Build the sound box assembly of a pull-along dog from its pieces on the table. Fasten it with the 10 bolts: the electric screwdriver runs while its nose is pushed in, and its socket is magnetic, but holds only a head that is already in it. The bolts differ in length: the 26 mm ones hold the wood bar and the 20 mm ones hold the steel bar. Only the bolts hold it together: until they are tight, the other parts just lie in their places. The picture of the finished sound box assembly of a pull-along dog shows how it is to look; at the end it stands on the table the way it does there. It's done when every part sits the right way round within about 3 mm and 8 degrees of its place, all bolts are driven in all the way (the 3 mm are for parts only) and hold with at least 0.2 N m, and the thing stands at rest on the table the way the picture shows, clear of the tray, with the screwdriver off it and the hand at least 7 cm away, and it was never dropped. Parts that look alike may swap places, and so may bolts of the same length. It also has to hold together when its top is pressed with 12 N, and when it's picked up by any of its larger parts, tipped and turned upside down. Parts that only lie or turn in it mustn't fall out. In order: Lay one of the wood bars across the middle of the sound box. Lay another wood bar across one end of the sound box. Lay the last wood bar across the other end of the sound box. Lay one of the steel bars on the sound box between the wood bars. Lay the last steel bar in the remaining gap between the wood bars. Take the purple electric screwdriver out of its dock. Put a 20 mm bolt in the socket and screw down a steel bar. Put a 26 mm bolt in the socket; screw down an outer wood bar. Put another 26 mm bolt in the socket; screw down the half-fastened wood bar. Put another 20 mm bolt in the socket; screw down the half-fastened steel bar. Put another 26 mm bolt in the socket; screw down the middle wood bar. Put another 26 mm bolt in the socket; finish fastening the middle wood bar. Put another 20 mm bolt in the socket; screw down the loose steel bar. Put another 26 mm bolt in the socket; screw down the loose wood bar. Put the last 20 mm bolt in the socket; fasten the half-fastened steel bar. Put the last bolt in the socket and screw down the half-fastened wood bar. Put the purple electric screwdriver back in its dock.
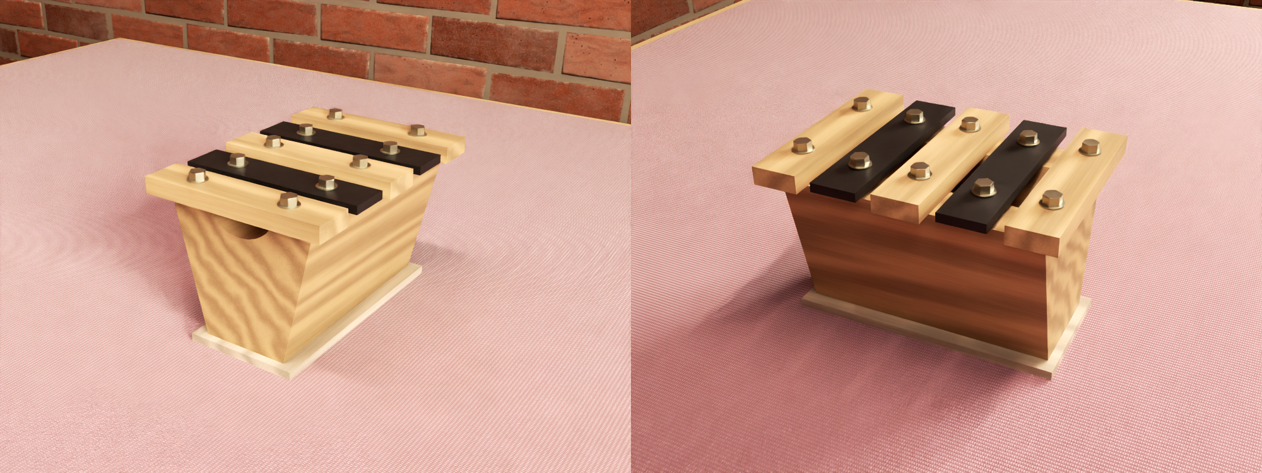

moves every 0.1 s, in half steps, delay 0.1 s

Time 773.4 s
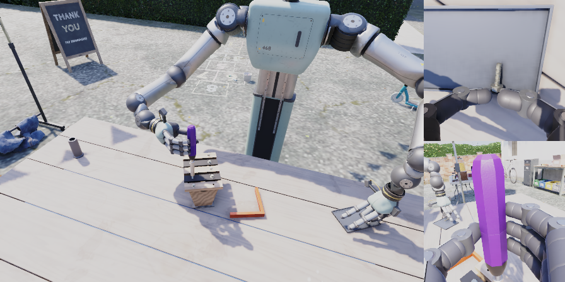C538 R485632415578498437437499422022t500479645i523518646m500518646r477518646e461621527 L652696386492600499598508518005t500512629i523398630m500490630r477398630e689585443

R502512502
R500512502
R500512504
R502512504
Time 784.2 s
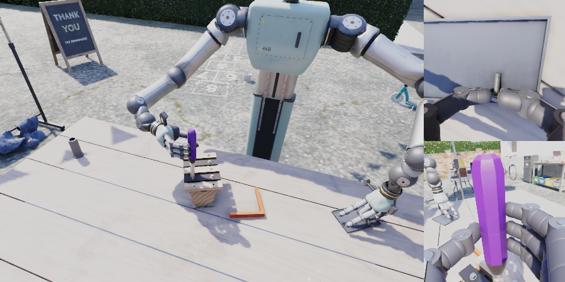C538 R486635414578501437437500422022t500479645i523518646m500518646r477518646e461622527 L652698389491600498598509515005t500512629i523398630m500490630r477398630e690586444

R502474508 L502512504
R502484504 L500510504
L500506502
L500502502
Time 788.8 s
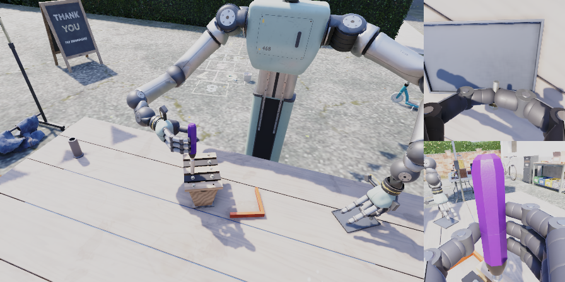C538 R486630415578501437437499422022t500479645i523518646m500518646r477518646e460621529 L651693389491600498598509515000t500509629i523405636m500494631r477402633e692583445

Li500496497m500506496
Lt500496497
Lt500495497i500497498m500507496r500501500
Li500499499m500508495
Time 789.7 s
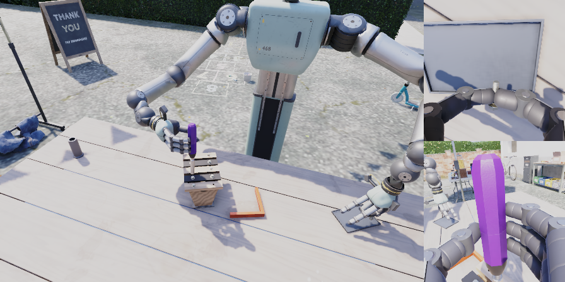C538 R486630415578501437437499422022t500479645i523518646m500518646r477518646e460621529 L651693389491600498598509515000t500508629i523403634m500494631r477407637e692583445

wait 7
Li500497497
hold
hold
hold
hold
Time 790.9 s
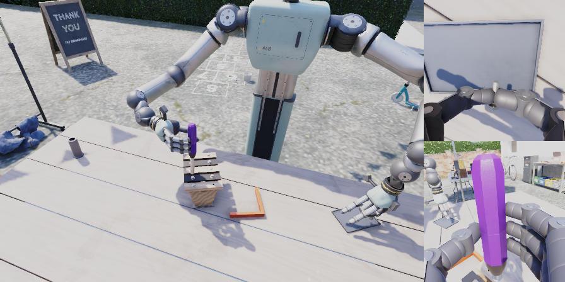C538 R486630415578501437437499422022t500479645i523518646m500518646r477518646e460621529 L651693389491600498598509515000t500508629i523406636m500494631r477406636e692583445

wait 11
R508494502 L494496504498502502500m500505498
R524490501 L480490507492508508500
R544484498 L462484510485516515500
R570478497500502500500 L443478517477524525500
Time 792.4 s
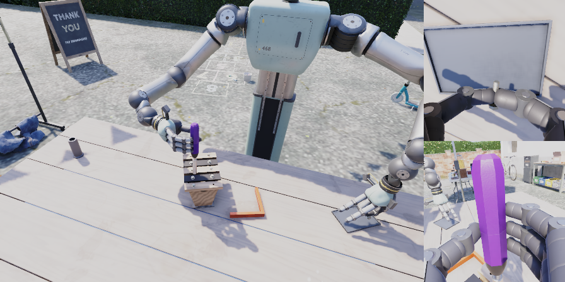C538 R489629414578501437437499422022t500479645i523518646m500518646r477518646e461622529 L648692390487599495599514510000t500509629i523406636m500494631r477405636e694583446

R590474498 L427474521471532531500
R602468497498504500500 L419470522465534532500
R607468491 L413466522458534534500
R607478487500502498500 L413468522456532534500
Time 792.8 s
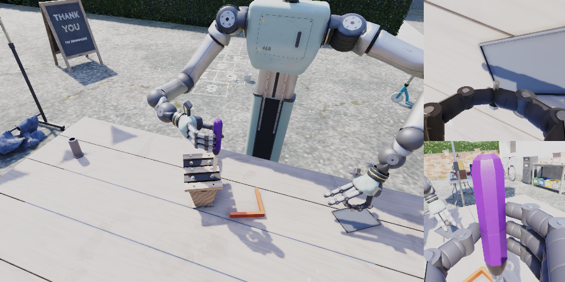C538 R509623413576501435435499424022t500479645i523518646m500518646r477518646e470630531 L631686394463590478592534482000t500509629i523406636m500494631r477405636e701580454

R609486487500502498500 L411468522455532532500
R611488491498504500500 L413466522451530530500
R610488493 L415464520449526528500
R612486497500502500500 L413468518447524526500
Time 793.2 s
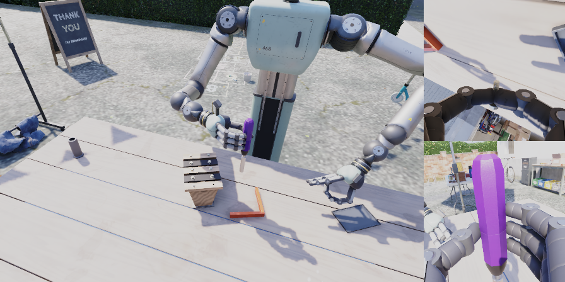C538 R533621409575501434434499425022t500479645i523518646m500518646r477518646e482638530 L612679397438569462576541449000t500509629i523406636m500494631r477405636e705581460

R610486497500502498500 L409472516445522526500e477550487
R610482497500504498500 L409474516443518523500
R606482495 L411472518441514523500
R594484494498502500500 L415474522443510521500
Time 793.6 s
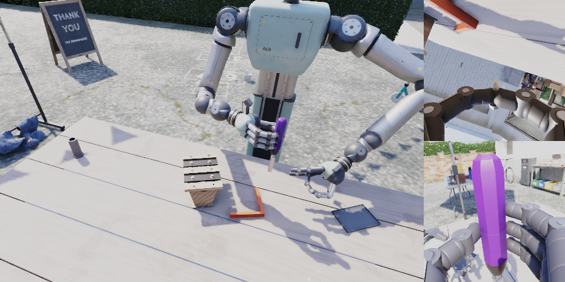C538 R557618408573500432432500427022t500479645i523518646m500518646r477518646e496643527 L592672400421538451560527424000t500509629i523406636m500494631r477405636e701591458

R574494497i500483494 L419474520445506520500
R542506500 L431476517453504516500
R520512499 L445482514463502512500
R506510500 L468488507478500509500
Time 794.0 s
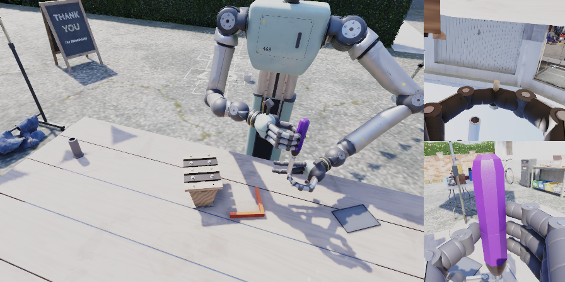C538 R571618406573500432432499427022t500479645i523518646m500518646r477518646e506645524 L576666404416508447553504416000t500509629i523406636m500494631r477405636e691607457

R502504502 L484492503490500504500
hold
R500496504500502500500
hold
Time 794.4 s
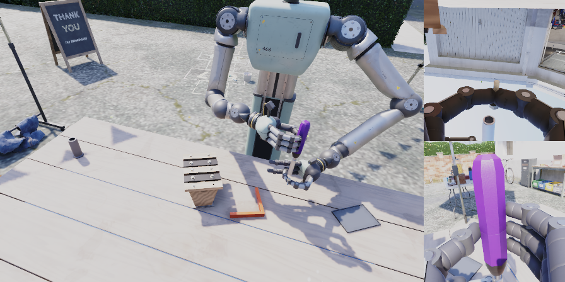C538 R572619406573500432432499427022t500479645i523518646m500518646r477518646e507646524 L573665404416502447553499415000t500509629i523406636m500494631r477405636e687611458

hold
R498498502
hold
hold
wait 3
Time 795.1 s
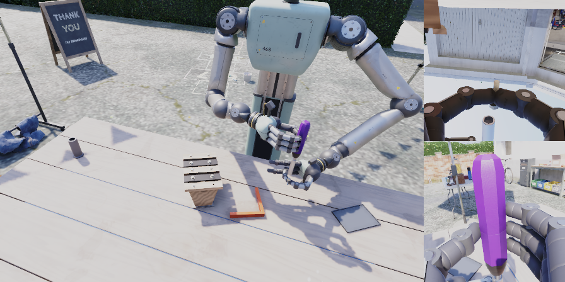C538 R572619406572500431431499428022t500479645i523518646m500518646r477518646e508646525 L573665404416502447553499415000t500509629i523406636m500494631r477405636e687611458

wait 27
Lm500504498
hold
R500498502500498500500
R500504500500494500500
R500508498500492500500
R500512496500490500500
R500512496500488500500
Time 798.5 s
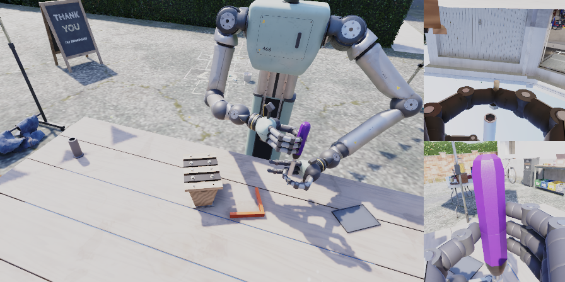C538 R572620405575500434434499425022t500479645i523518646m500518646r477518646e506645523 L573665404416502447553499415000t500509629i523406636m500494631r477405636e687611457

R500512500500488500500
R498512502498490500500
hold
R498502504500498500500
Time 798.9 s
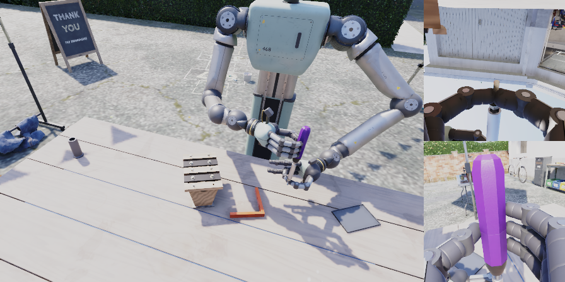C538 R573624405580500440440499420022t500479645i523518646m500518646r477518646e503643519 L573665404416502447553499415000t500509629i523406636m500494631r477405636e687611457

R500500502
hold
R500498504
Rr500482493
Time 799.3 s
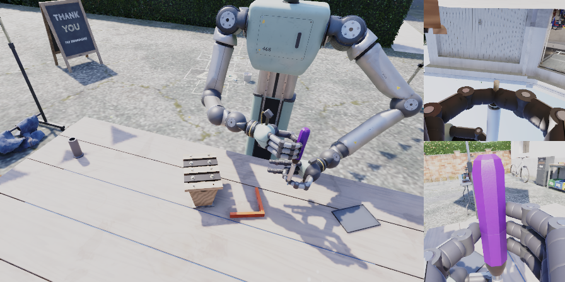C538 R573625404581500441441499419022t500479645i523518646m500518646r477518646e503643518 L573665404416502447553499415000t500509629i523406636m500494631r477405636e687611458

R498500504
R496500504
R496500502500494498500i500483493
R496498498500488498500
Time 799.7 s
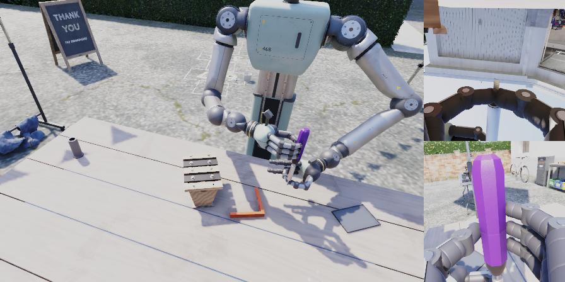C538 R572625405581500441441499419022t500479645i523518646m500518646r477518646e503643519 L573665404416502447553499415000t500509629i523406636m500494631r477405636e687611457

R500500500500496500500
R502500502500510500500
R504500508500516500500
R502500510498514500500
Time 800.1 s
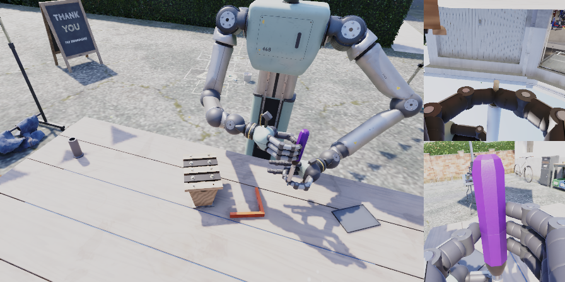C538 R572626404581500442442500419022t500479645i523518646m500518646r477518646e503643518 L573665404416502447553499415000t500509629i523406636m500494631r477405636e687611458

R498500506498502500500 Lt500496497m500505497
R496500500500492500500 Lm500506497
Lt500495497i500496497m500507496r500497498
R498500502500496500500 Lt500494496
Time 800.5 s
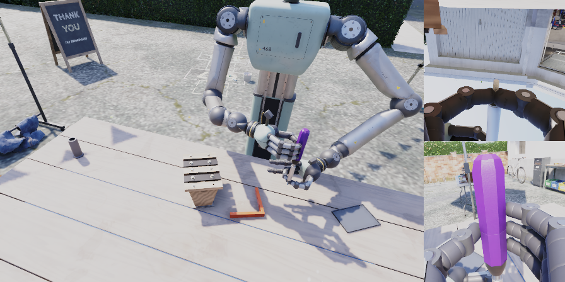C538 R573626405580500440440499420022t500479645i523518646m500518646r477517646e504644520 L573665404416502447553499415000t500509629i523406636m500494631r477405635e687612458

Lm500508495r500498498
Li500499499m500509495
Lt500493495m500510494r500501501
R498498502 L498496502r500504503
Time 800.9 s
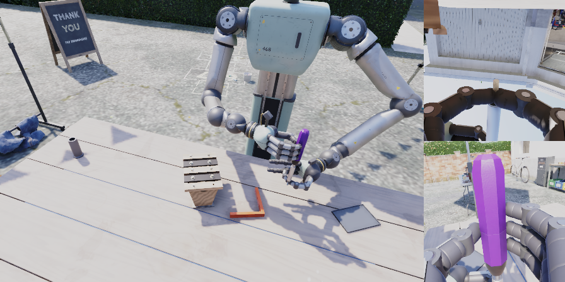C538 R573626405581500441441499419022t500479645i523518646m500518646r477518646e503643519 L573665404416502447553499415000t500508629i523403634m500494631r477403634e687612458

Lt500492495i500502501m500511493r500504503
Lt500492494i500503502m500512492r500501501
Lt500491494i500504503m500513492r500502501
Li500505503m500514491r500501501
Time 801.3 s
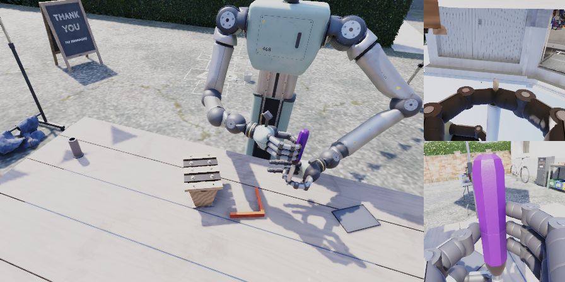C538 R572626404581500441441500419022t500479645i523518646m500518646r477517646e503643519 L573665404416502447553499415000t500508629i523405635m500494631r477406636e687612458

Lt500491493
Lt500490493i500503502m500515490r500501501
Li500502501m500516489r500499499
Lt500489492i500502501r500499499
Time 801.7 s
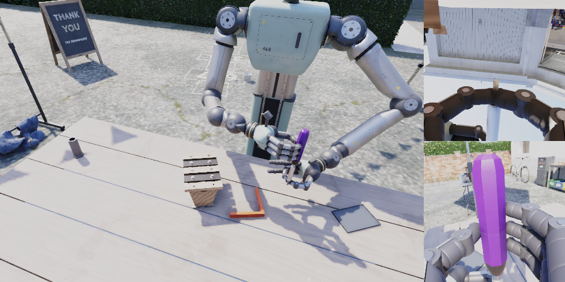C538 R572626405581500441441500419022t500479645i523518646m500518646r477517646e503643519 L573665404416502447553499415000t500508629i523410638m500494631r477407637e687612458

Li500502501m500517488
Li500502501m500518487r500498499
Lt500488491
Li500502501m500519486r500498499
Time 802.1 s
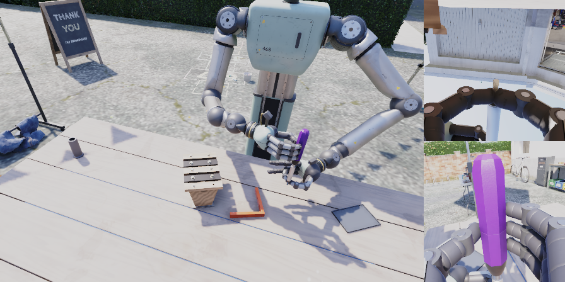C538 R572626405581500441441500419022t500479645i523518646m500518646r477517646e503643519 L573665404415502447553499415000t500508629i523412640m500494631r477408638e687612458

Li500502501m500520485
Lt500487490i500502502r500501501
Lm500521484
Lt500486489i500502501
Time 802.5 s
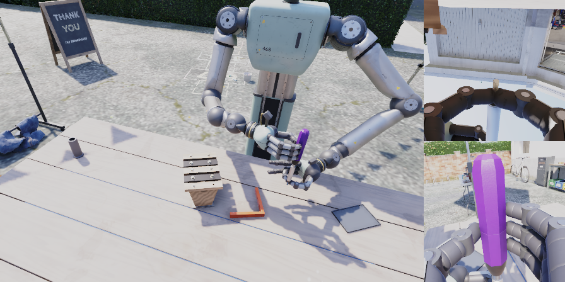C538 R572626405581500441441500419022t500479645i523518646m500518646r477517646e503643519 L573665404415502447553499415000t500508629i523414641m500494631r477408638e687612458

Lt500487490i500502501m500520485
Lt500489492m500517488
Lt500492494i500498499m500514491r500499499
Lt500494496i500496498m500510494r500498498
Lt500496498i500494497m500506497r500497498
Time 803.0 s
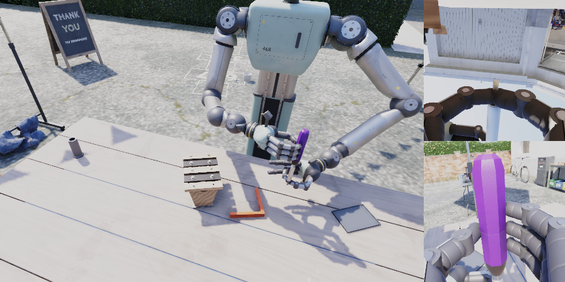C538 R572626405581500441441500419022t500479645i523518646m500518646r477517646e503643519 L573665404416502447553499415000t500508629i523415642m500494631r477408638e687612458

Lt500497498i500493496m500505498r500499499
Lt500496497i500494496m500505497
Lm500506496r500499499
Lt500495496m500507495r500500499
